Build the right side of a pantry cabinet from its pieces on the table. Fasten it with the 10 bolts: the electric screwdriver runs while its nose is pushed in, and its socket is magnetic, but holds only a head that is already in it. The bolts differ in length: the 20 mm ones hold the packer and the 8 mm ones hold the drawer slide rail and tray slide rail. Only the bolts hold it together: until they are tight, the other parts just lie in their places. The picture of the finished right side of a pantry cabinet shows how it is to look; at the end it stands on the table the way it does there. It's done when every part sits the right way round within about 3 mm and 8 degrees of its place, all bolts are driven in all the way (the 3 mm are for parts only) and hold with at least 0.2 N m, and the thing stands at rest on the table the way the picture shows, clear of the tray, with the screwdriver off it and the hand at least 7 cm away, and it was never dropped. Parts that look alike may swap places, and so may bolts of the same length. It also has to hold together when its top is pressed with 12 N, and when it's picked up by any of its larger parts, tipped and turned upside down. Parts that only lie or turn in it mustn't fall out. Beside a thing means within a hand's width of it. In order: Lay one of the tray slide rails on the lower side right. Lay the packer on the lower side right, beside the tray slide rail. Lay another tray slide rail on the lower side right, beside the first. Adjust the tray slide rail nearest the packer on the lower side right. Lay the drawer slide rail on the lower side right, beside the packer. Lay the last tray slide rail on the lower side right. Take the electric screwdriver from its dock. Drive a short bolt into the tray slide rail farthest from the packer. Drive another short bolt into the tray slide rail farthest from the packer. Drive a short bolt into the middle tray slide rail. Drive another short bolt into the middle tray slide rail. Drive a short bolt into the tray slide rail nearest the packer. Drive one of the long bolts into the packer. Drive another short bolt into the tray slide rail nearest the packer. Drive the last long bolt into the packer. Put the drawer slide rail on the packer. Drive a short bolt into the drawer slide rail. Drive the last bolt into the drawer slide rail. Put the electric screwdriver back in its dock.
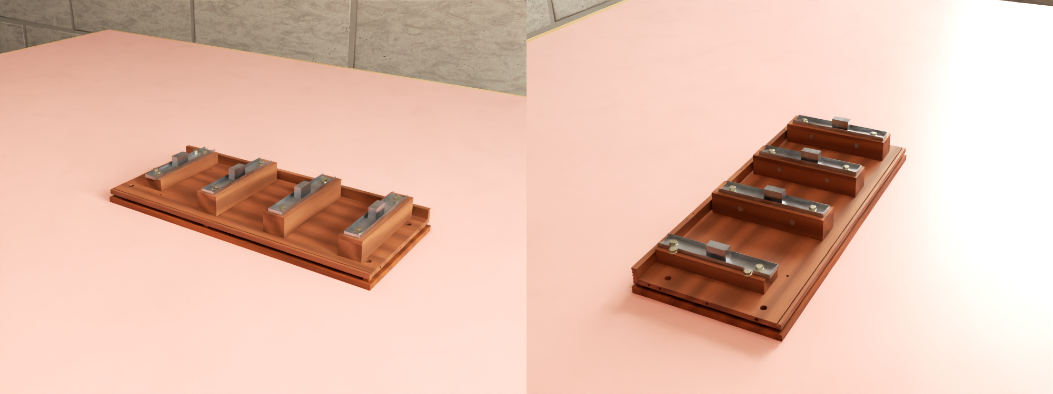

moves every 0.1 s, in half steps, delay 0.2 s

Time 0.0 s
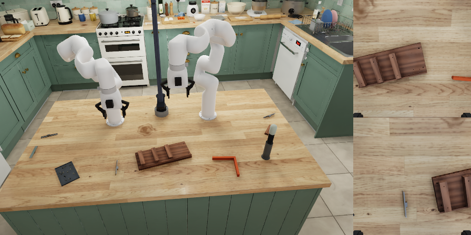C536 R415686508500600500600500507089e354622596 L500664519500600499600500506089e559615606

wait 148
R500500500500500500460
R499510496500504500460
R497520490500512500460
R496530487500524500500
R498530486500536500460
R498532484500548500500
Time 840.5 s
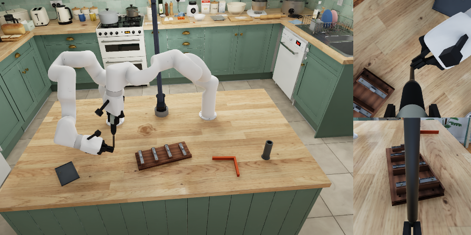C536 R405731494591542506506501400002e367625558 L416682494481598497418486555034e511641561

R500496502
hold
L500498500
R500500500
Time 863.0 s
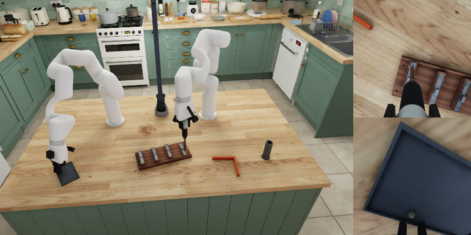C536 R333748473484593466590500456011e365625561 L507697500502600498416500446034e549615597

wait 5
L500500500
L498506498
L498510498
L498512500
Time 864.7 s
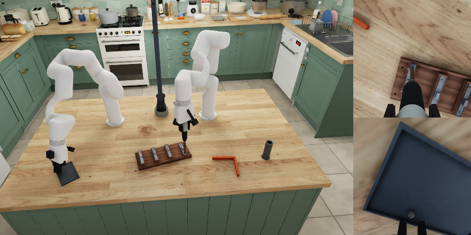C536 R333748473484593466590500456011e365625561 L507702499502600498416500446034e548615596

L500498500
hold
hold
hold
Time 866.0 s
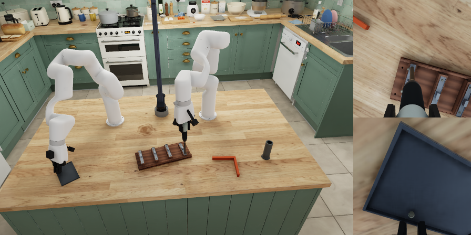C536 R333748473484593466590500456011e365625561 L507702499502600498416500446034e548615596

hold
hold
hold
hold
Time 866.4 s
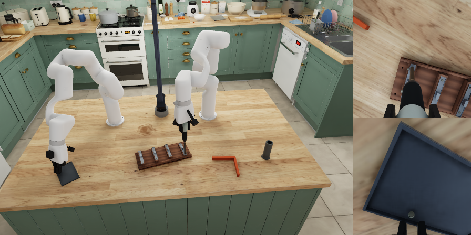C536 R333748473484593466590500456011e365625561 L507702499502600498416500446034e548615596

hold
hold
hold
hold
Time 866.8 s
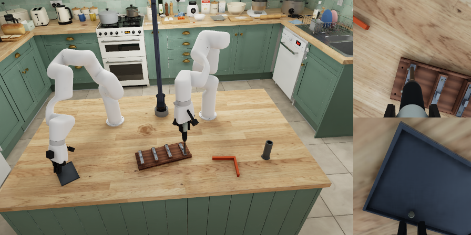C536 R333748473484593466590500456011e365625561 L507702499502600498416500446034e548615596

hold
hold
hold
hold
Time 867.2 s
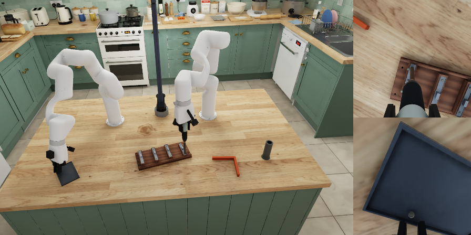C536 R333748473484593466590500456011e365625561 L507702499502600498416500446034e548615596

hold
hold
hold
hold
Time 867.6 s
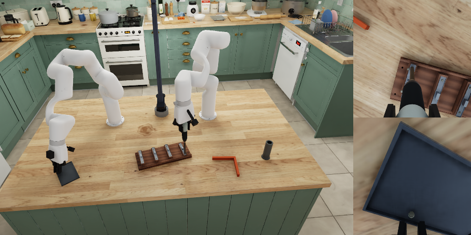C536 R333748473484593466590500456011e365625561 L507702499502600498416500446034e548615596

hold
hold
hold
hold
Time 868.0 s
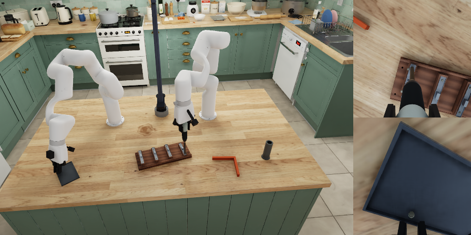C536 R333748473484593466590500456011e365625561 L507702499502600498416500446034e548615596

hold
hold
hold
hold
hold
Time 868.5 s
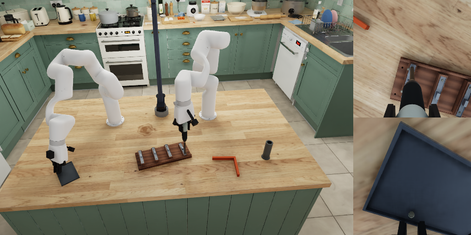C536 R333748473484593466590500456011e365625561 L507702499502600498416500446034e548615596

hold
hold
hold
hold
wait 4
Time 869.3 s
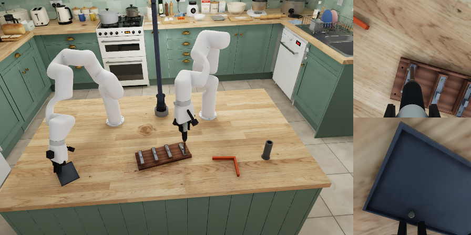C536 R333748473484593466590500456011e365625561 L507702499502600498416500446034e548615596

hold
R500504500 L500500500
R500508502
R500510502 L498502502
R500510502
R500508500 L498500504
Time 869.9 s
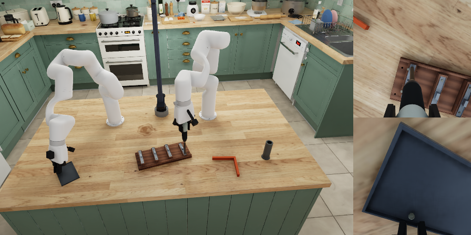C536 R333749473484593466590500456011e365625560 L507702499502600498416500446034e548615596

R500506500 L500500502500500500500
R500504498
hold
hold
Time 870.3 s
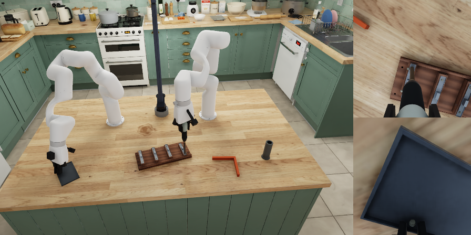C536 R333751473484593466590500456011e365626559 L506702500502600498416500446034e548615596

hold
hold
L500500500
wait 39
L500504500
L500508500
hold
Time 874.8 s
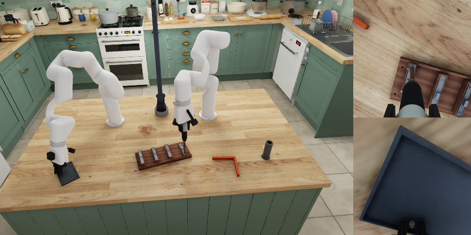C536 R333751473484593466590500456011e364626559 L506702500502600498416500446034e548615596

L500508500
hold
hold
hold
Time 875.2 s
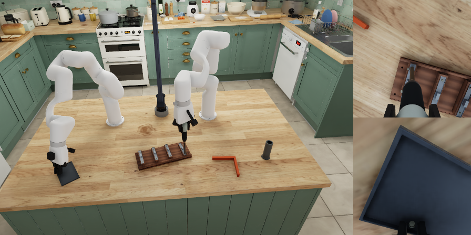C536 R333751473484593466590500456011e364626559 L506703499502600498416501446034e548615596

hold
hold
L502510500
hold
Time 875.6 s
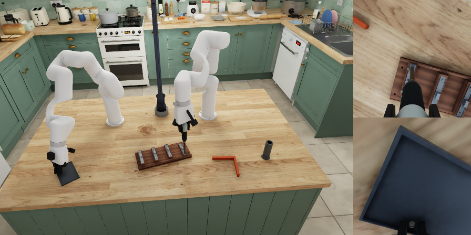C536 R333751473484593466590500456011e364626559 L506703499502600498416501446034e548615596

hold
hold
L500510502
hold
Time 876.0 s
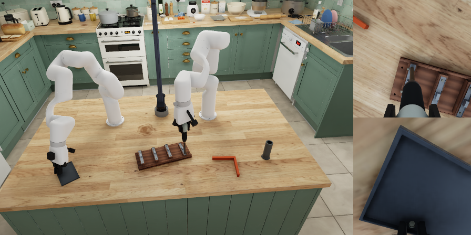C536 R333751473484593466590500456011e364626559 L506703499502600498416501446034e548615595

hold
hold
hold
L502510500
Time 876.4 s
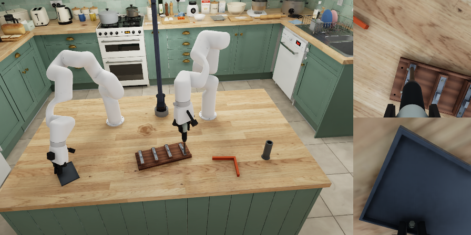C536 R333751473484593466590500456011e364626559 L506703499502600498416501446034e548615595

hold
R500500500500500500489
L500510502
hold
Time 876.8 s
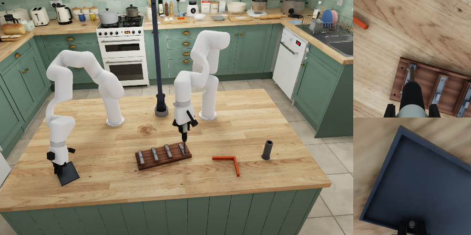C536 R333751473484593466590500456011e364626559 L506703499502600498416501446034e548615595

hold
hold
L502510502
hold
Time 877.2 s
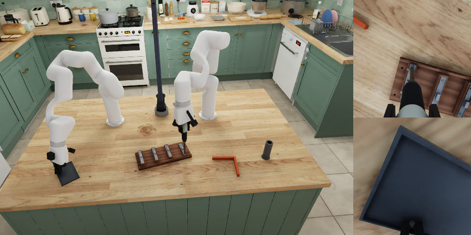C536 R333751473484593466590500456006e364626559 L506703499502600498416501446034e548615595

hold
L500510500
hold
hold
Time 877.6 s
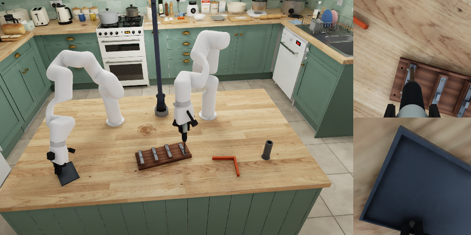C536 R333751473484593466590500456006e364626559 L506704499502600498416501446034e548615595

L502510502
hold
hold
hold
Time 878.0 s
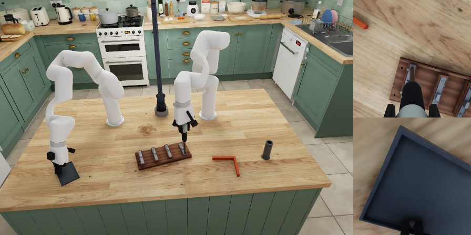C536 R333751473484593466590500456006e364626559 L506704499502600498416501446034e548615595

L500510502
hold
L500510502
hold
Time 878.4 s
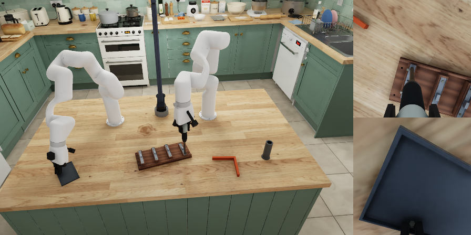C536 R333751473484593466590500456006e364626559 L506704499502600498417501445034e548615595

hold
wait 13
R500498500
R500490500
R502482502500502500500
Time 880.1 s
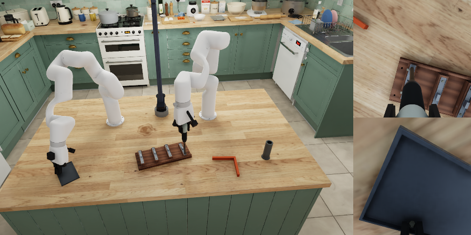C536 R333751473484593466590500456006e364626559 L506704499502600498416501446034e548615595

R506480503500508500500
R509486507500518500500 L502512502
R513490508500528500500
R515496508500534500500
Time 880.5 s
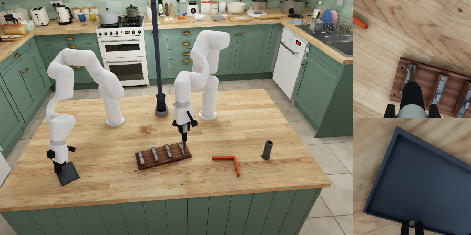C536 R333748474483593467588500453006e366625561 L506704499502600498416501446034e548615595

R517500508500536502500
R513504510500532502500
R511512507502520500500
R507518505502510500500
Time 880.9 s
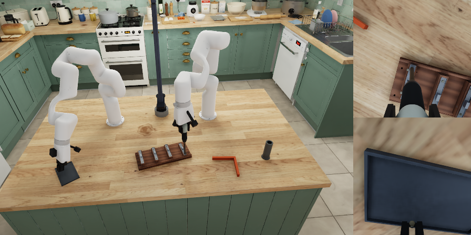C536 R337747476474592472573499432006e374623560 L506704499502600498416501446034e548615595

R502518502
R502514500
hold
R502504500500500498514
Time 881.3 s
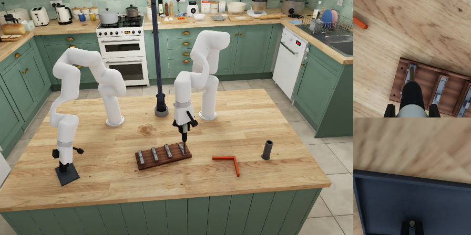C536 R337750476473593474570500428006e375624557 L506704499502600498416500446034e548615595

R500500500500500500507
hold
R500500498500500500500
R498500500
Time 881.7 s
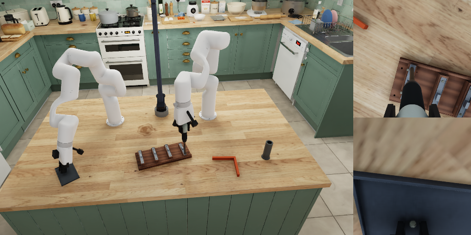C536 R338751476473593474570500428020e375624557 L506704499502600498416500446034e548615595

hold
hold
hold
R500496500500500500496
R500488500
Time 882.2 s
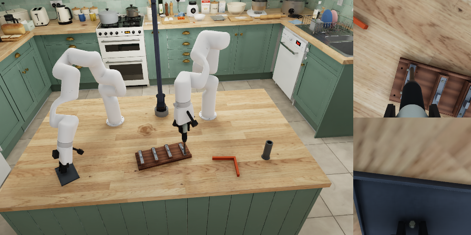C536 R338751476473593474570500428013e375624557 L506704499502600498416500446034e548615595

R498484500500500498500
R494488499505500495500
R494494497511502489500
R497498496518502482500
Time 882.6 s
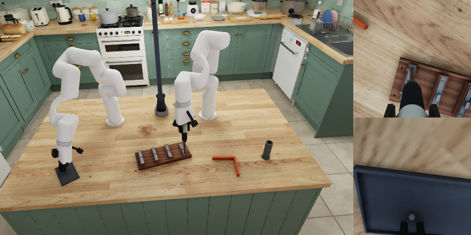C536 R337749476475594475569500428008e374623559 L506704499502600498416500446034e548615595

R497502496523502477500
R494506497526502473500
R499504494523500475500
R497504496516500482500
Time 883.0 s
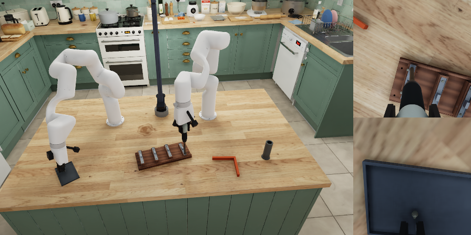C536 R336749475489599490569500427008e368625558 L506704499502600498416500446034e548615595

R497502496512500487500
R496502498
hold
hold
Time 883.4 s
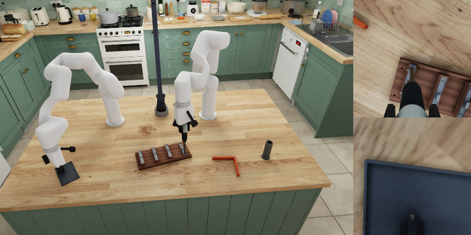C536 R336749474499600499569500427008e364628556 L506704499502600498416500446034e548615595

hold
R500500500
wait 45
R500506500
R500510500
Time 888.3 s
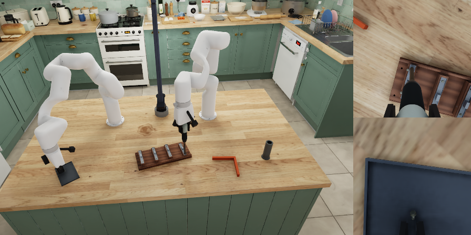C536 R335749474499600499569500427008e364628556 L506704499502600498416500446034e548615595

R502512500
R500508498
R500508498
R500506498
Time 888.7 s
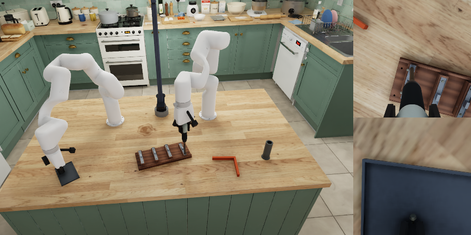C536 R336751474499600499569500427008e364628555 L506704499502600498416500446034e548615595

hold
R500502498
R500502500
hold
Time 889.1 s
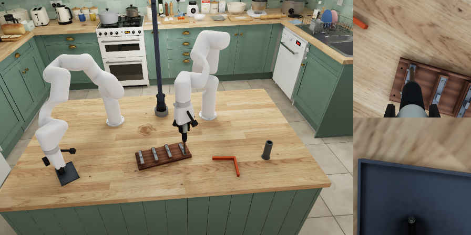C536 R336752474499600499569500427008e364629554 L506704499502600498416500446034e548615595

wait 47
R500500500500500500492
hold
hold
hold
hold
